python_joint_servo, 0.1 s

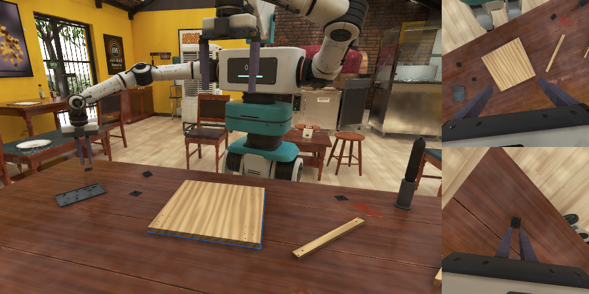R joints 88 57 -122 41 -64 68 106, 485 -612 47, -1 0 -100, -79 61 0, 20. L joints 115 19 -85 77 -69 107 -117, 468 75 392, 1 0 -100, 0 100 0, 128. Torso joints 362. Base. Camera 1046 389 440, -82 -47 -31, -50 87 1
right.servo_j([1.538, 0.998, -2.129, 0.709, -1.117, 1.191, 1.858])
right.gripper.move(0.020)
left.servo_j([2.009, 0.325, -1.488, 1.352, -1.202, 1.866, -2.041])
left.gripper.move(0.128)
torso.move(0.362)
base.move(0.000, 0.000, 0.000)

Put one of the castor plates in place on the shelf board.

right.servo_j([1.508, 0.994, -2.118, 0.678, -1.103, 1.183, 1.813])
